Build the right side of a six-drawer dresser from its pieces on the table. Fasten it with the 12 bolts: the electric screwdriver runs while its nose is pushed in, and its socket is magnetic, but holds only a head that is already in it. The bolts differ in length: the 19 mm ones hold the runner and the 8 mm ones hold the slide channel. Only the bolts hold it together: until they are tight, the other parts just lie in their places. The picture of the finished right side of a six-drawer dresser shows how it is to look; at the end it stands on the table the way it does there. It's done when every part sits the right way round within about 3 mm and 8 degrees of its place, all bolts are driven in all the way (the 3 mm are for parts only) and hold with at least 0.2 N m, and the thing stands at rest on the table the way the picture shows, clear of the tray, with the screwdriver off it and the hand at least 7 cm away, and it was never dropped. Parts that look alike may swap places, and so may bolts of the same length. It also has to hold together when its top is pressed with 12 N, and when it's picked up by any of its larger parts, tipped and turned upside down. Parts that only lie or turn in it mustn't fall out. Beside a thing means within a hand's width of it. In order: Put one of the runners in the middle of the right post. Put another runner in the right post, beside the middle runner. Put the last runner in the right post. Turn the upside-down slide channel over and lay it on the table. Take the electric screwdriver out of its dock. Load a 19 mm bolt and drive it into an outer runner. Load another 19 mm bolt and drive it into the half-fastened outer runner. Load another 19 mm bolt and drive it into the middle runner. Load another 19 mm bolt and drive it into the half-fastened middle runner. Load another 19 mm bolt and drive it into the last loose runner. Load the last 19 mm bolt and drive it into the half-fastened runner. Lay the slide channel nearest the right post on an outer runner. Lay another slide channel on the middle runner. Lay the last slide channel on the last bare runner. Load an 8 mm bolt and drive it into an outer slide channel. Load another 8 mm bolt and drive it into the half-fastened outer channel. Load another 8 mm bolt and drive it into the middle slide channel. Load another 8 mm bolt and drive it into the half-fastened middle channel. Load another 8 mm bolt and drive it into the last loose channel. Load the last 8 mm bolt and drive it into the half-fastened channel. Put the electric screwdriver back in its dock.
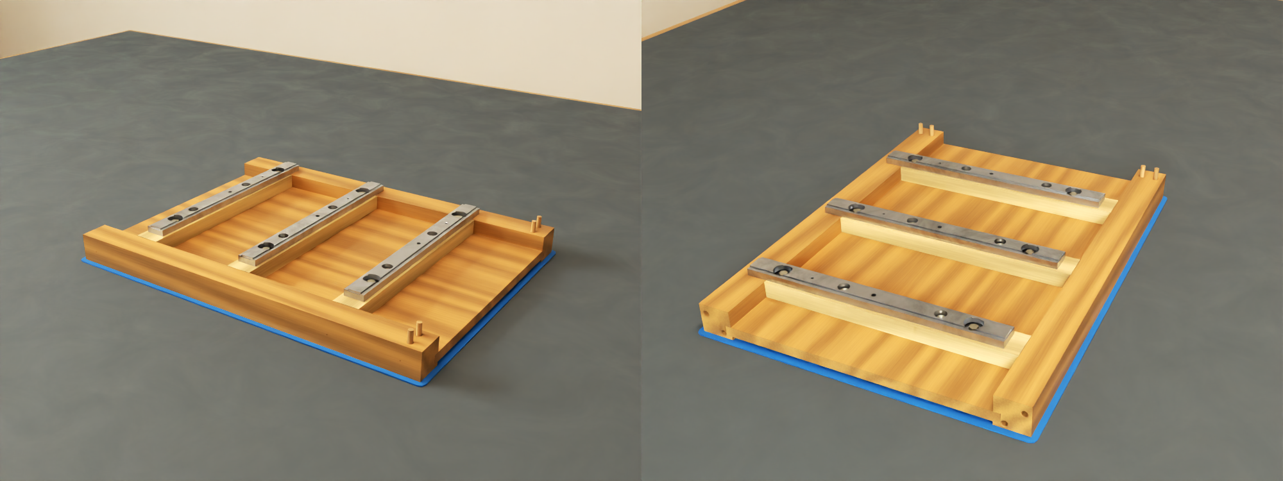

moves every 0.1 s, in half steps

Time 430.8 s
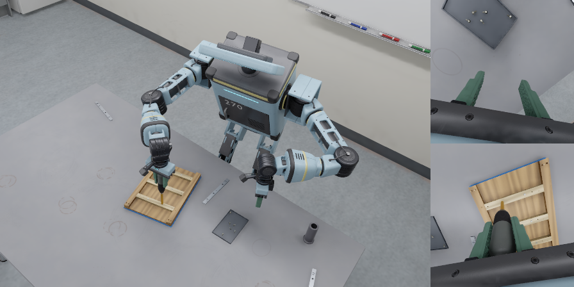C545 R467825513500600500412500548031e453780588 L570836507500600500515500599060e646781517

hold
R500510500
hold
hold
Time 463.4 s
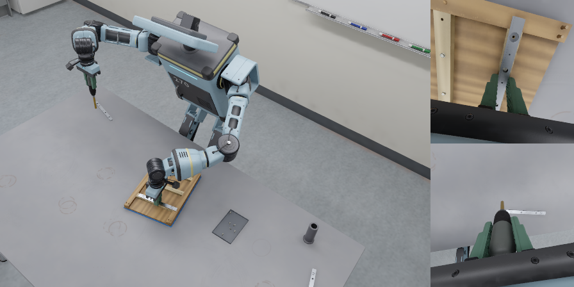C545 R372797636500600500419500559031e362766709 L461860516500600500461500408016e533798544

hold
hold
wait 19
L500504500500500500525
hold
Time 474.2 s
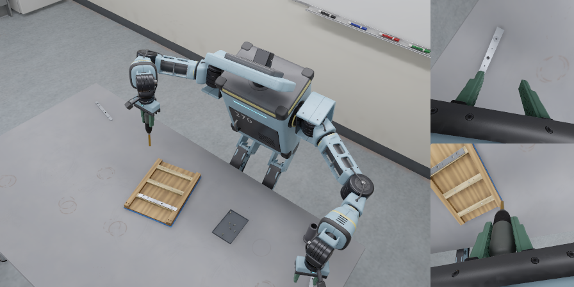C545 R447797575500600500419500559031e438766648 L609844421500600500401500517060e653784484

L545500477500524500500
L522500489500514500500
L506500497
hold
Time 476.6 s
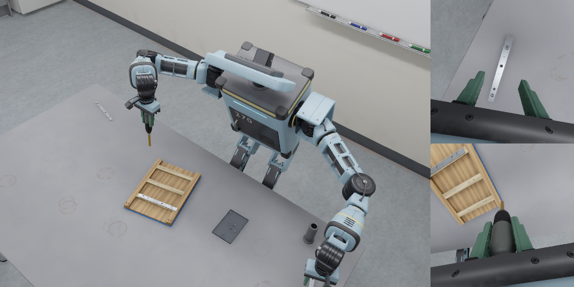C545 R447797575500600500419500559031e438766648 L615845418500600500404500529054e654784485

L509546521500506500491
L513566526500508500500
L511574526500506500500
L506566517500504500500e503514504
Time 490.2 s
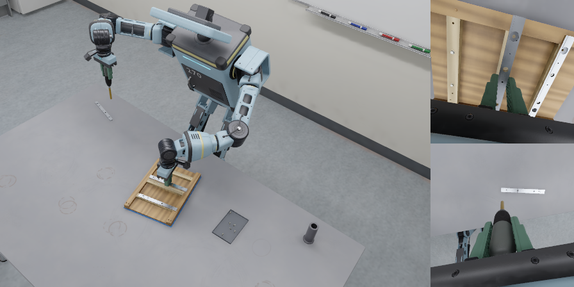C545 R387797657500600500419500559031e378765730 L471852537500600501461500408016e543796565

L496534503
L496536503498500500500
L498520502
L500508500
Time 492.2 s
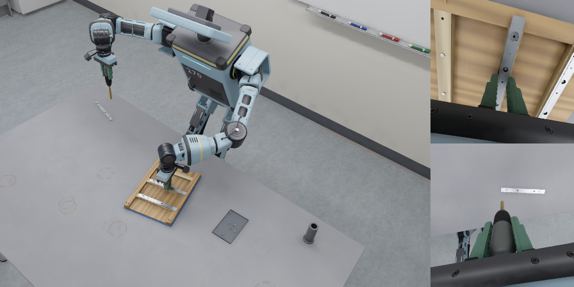C545 R387797657500600500419500559031e378765730 L470860538500600500462500408016e542799567

L496504500
L496504498500500500500
L499504496500504502500
hold
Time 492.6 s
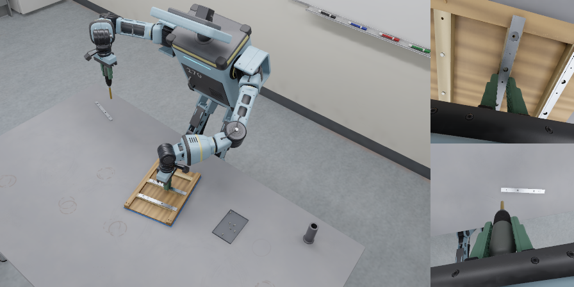C545 R387797657500600500419500559031e378765730 L470860538500600501461501408016e541799567

L500504500500500500500
L500506500
hold
hold
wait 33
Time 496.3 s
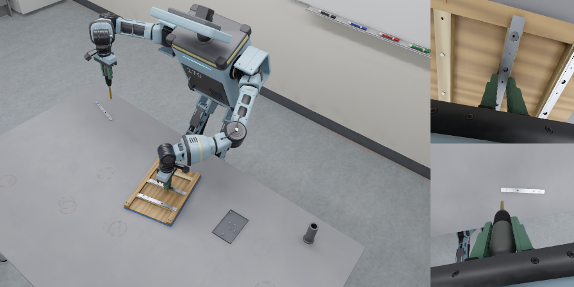C545 R387797657500600500419500559031e378765730 L470860538500600500462500408016e542799567

hold
hold
hold
hold
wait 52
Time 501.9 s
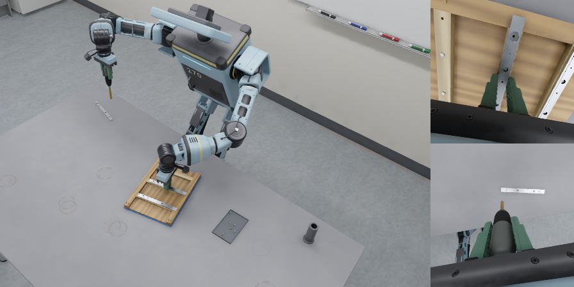C545 R387797657500600500419500559031e378765730 L470860538500600500462500408016e542799567

L500504500500500500525
hold
L500502500
L500498500
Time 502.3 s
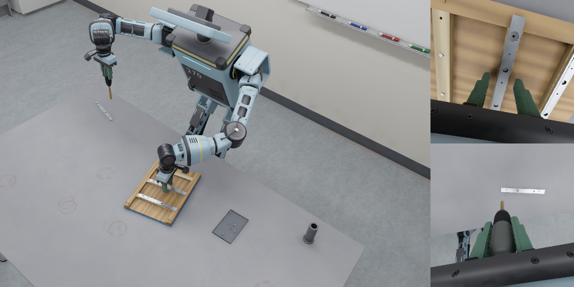C545 R387797657500600500419500559031e378765730 L470860538500600500462500408041e542800567

L500488500
L502476500
L502456500
L500436500
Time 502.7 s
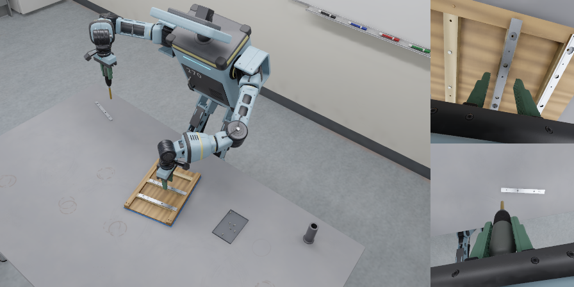C545 R387797657500600500419500559031e378765730 L470853538500600500461500408041e543797566

L500432500
L500448500
L500470500
L500488500
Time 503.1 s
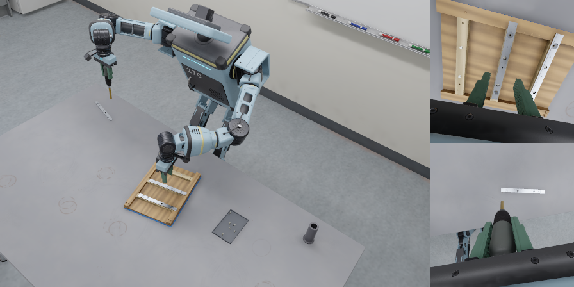C545 R387797657500600500419500559031e378765730 L470843538500600500462500408041e543793564

hold
hold
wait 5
B500497500
B500494500
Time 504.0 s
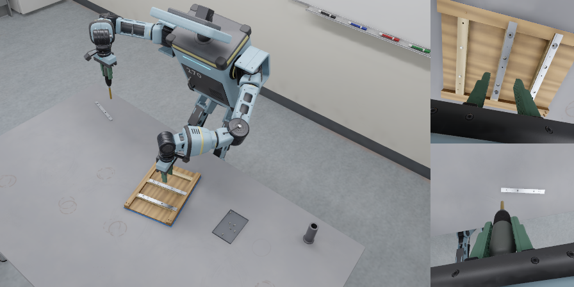C545 R387797657500600500419500559031e377765730 L470843538500600500461500408041e543792564

B501491500
B501488500
B501485500
B501482500
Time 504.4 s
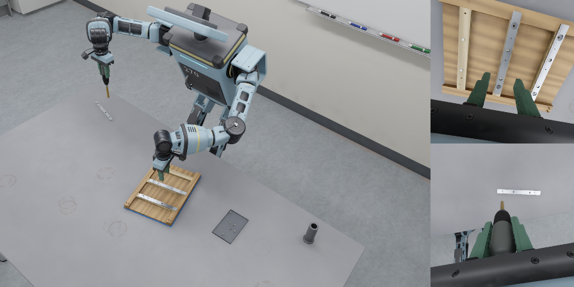C545 R382797660500600500419500559031e373765733 L466843541500600500461501408041e538792567

B501479500
B501477500
B502475500
B502472500
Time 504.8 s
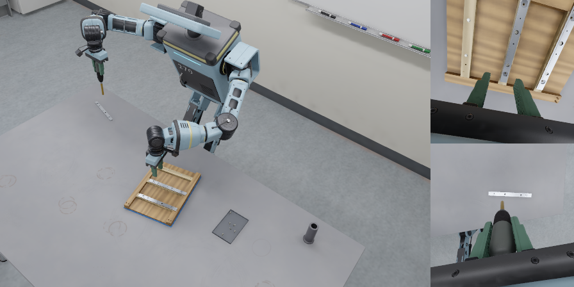C545 R374797665500600500419500559031e365765738 L457843546500600500461500408041e530792572

B502470499
B502468499
B502467500
B502466500
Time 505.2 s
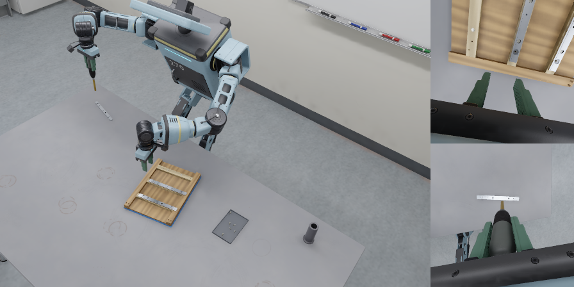C545 R362797673500600500419500559031e353765746 L445843554500600500461500408041e518792580

B502464500
B502463500
B502462500
B502461500
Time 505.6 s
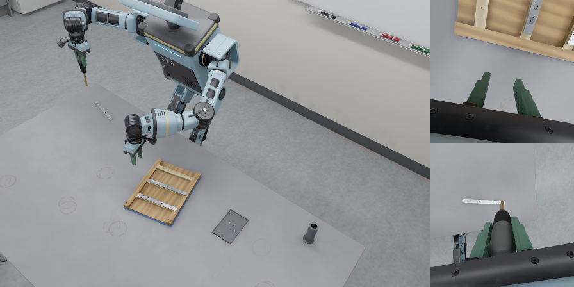C545 R348797682500600500419500559031e339765755 L431843563500600500461500408041e504792589

B502461500
B503462499
B503462499
B502462500
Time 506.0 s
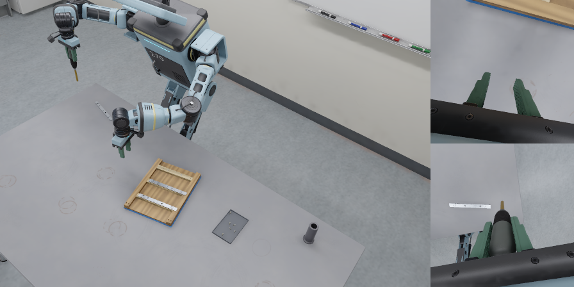C545 R334797692500600500419500559031e325765765 L417843572500600500461500408041e489792598

B502462500
B502464500
B502465500
B502466500
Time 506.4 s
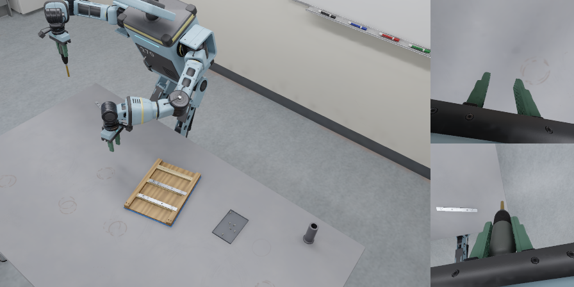C545 R320797701500600500419500559031e311765774 L403843581500600500461500408041e476792607

B502468500
B502470500
B502471499
B502474499
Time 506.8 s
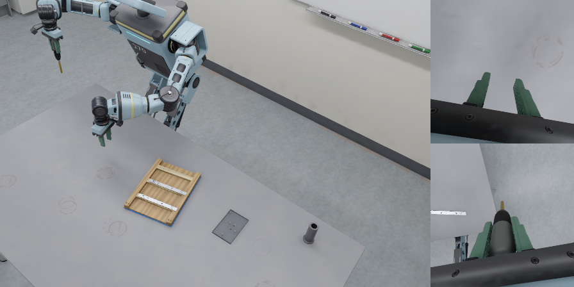C545 R308797708500600500420500559031e300765782 L391843589500600500461500408041e464792615

B501476500
B501479500
B501481500
B501484500
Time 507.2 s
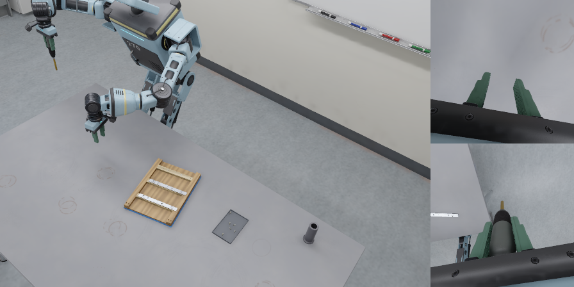C545 R300797714500600500420500559031e292765787 L383843594500600500461500408041e456792620

B501487500
B501490500
B500493500
B500496500
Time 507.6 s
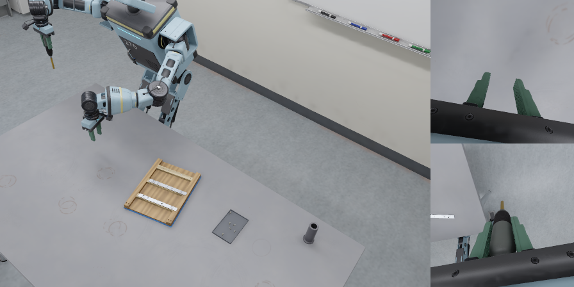C545 R296797716500600500420500559031e288765790 L379843597500600500461500408041e452792623

hold
hold
hold
hold
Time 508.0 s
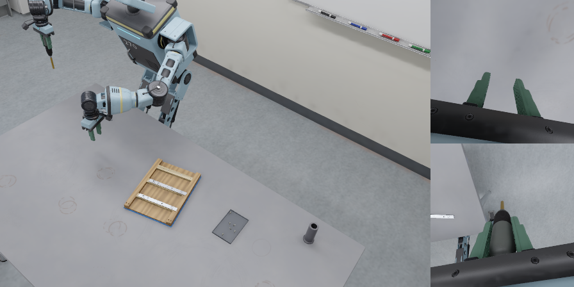C545 R296797717500600500420500559031e287765790 L379843597500600500461500408041e452792623

hold
hold
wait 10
L499500506500506500500
L498500514500518500500
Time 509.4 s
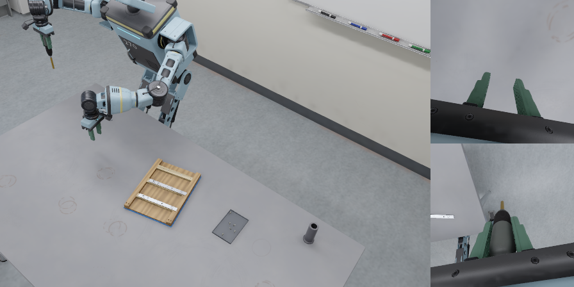C545 R296797717500600500420500559031e287765790 L379843598500600500458500409041e452793623

L497500528500536500505
L493500541500556500500
L491500553500570500500
L491500559502578500500
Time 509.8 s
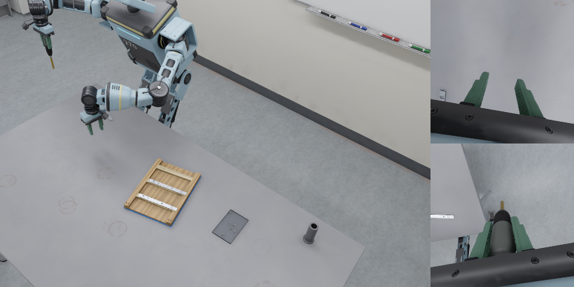C545 R296797717500600500420500559031e287765790 L378843606500600500427500432046e453793623

L490500561502582500500
L490502561500582500500
L490502561500582500505
L488498561502582500500
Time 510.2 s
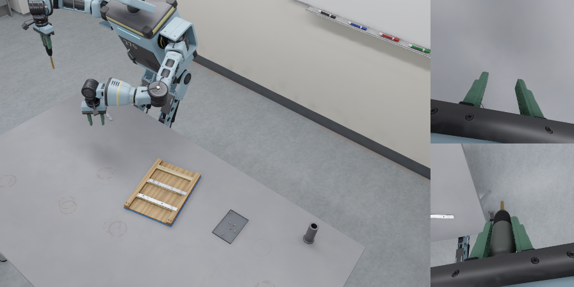C545 R296797717500600500420500559031e287765790 L375843622500600500400500496050e453793623

L488498561502582500503
L490500561500582500500
L490502561500582500500
L490500561500582500500
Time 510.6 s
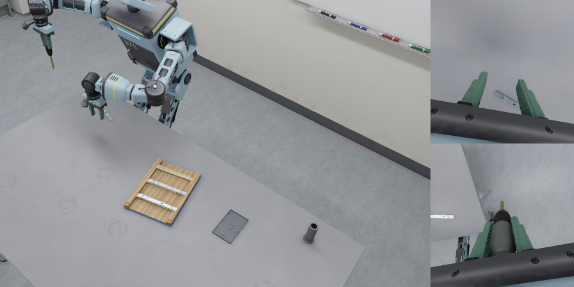C545 R296797717500600500420500559031e287765790 L373843634500600500413500549050e450793624

L490502563502582500503
L490502563502582500500
L490502561500582500500
L490500561500580500500
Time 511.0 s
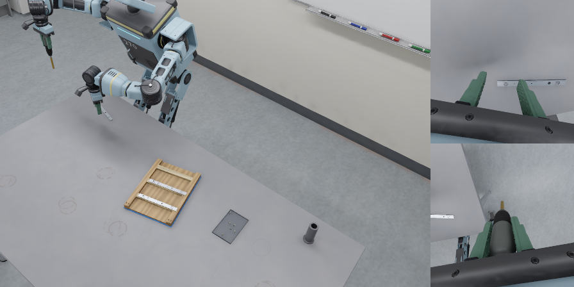C545 R296797717500600500420500559031e287765790 L371844649501600500467500594053e445793625

L490500561500580500504
L490502563502582500500
L490502563502582500500
L488500561500582500500e466488512
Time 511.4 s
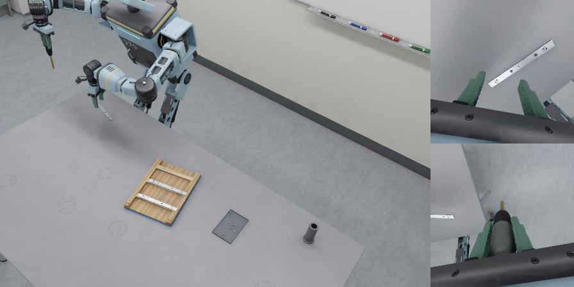C545 R296797717500600500420500559031e287765790 L369844663500600500529500596057e438792627

L489500559500580500503
L489500555500576500500
L492502545502562500500
L496500532502544500500
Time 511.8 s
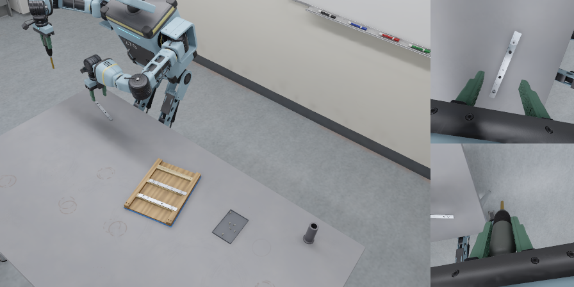C545 R296797717500600500420500559031e287765790 L367844674500600500573500569060e431790630

L498500518500524500500
L499500506500510500500
L500500500500502500500
hold
hold
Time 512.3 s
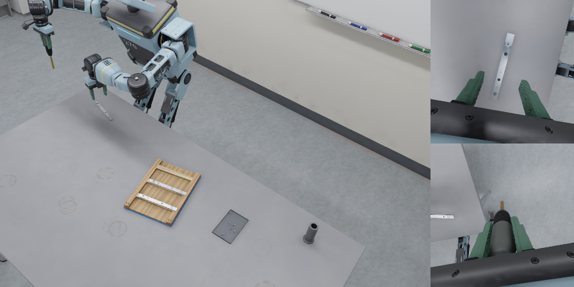C545 R296797717500600500420500559031e287765790 L367844675500600500578500563060e430790631

hold
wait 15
L500502500500500500494
L505518495
L511538489500502500489
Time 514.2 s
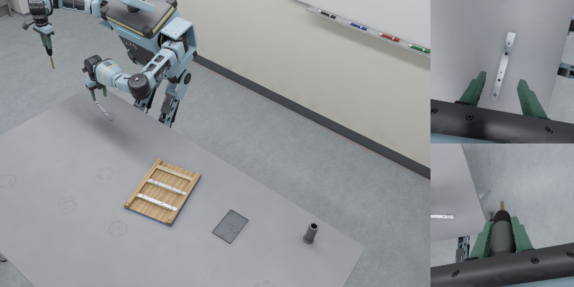C545 R296797717500600500420500559031e287765790 L367847674500600500578500563047e430790631

L516562484
L518576482500502500500
L514570488
L505552495
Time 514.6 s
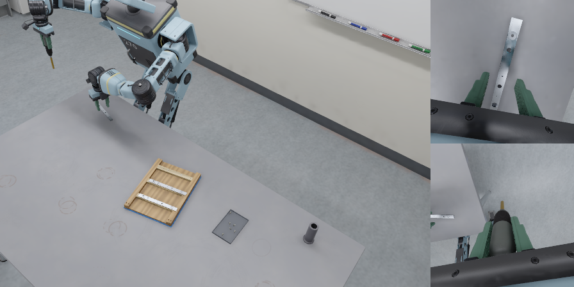C545 R296797716500600500420500559031e287765790 L371862671501600500578499562044e435797631

L500532500
L500518502
L500508500
L500504498
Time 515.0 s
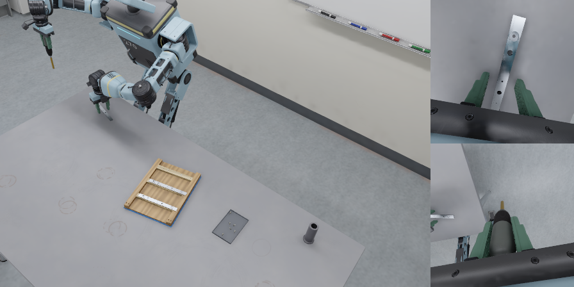C545 R296797717500600500420500559031e287765790 L370865671501600500578499562044e435800632

hold
hold
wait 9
L500500500500500500460
L500500502500500500460
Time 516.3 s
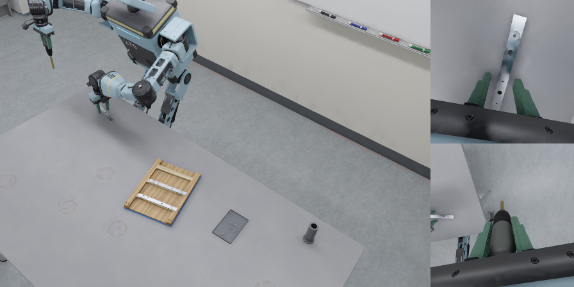C545 R296797717500600500420500559031e287765790 L370866671501600500578500562032e435800632

L500500502500500500461
hold
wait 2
L500496500
L500486500
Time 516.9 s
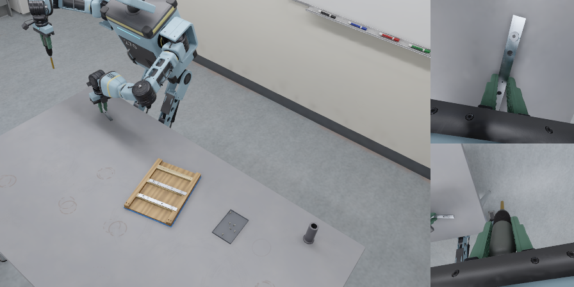C545 R296797717500600500420500559031e287765790 L370865671501600500578499562016e435800632

L502472498
L505458495
L514454488
L530462471500496500500
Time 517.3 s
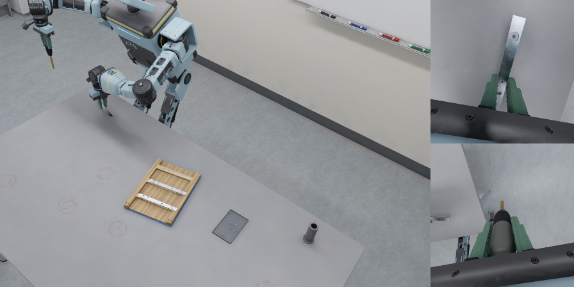C545 R296797717500600500420500559031e287765790 L372857670500600500578500562016e437796629

L546476453500494500500
L560488439500492500500
L569496430500490500500
L574498426500490500500
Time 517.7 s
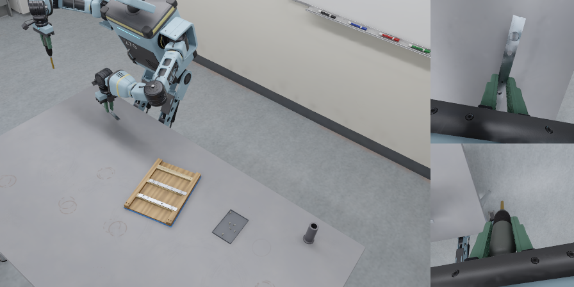C545 R296797717500600500420500559031e287765790 L382854659500600500575500566016e453793623

L573498428500492500500e593480479
L573498428500490498500
L571498428500490498500
L569498428500490500500
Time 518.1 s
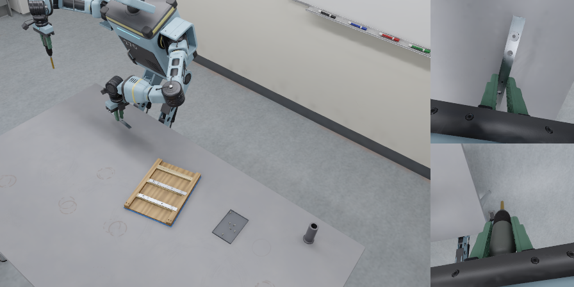C545 R296797717500600500420500559031e287766790 L400854641500600500569500572016e474789620

L572500426500490500500
L572498426500490500500
L571498428500490500500
L569498428500490500500e567478514
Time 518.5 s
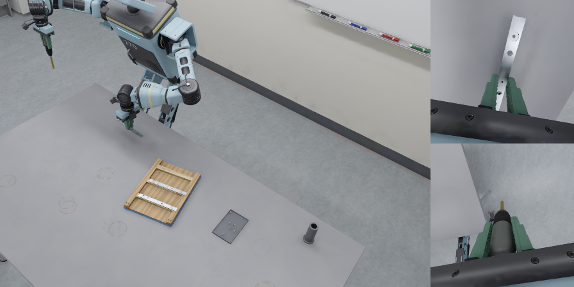C545 R296797717500600500420500559031e287766790 L416853625500600500564500577016e492786622

L570498426500490498500
L572498426498492498500
L571498428498492500500
L571498430500490500500
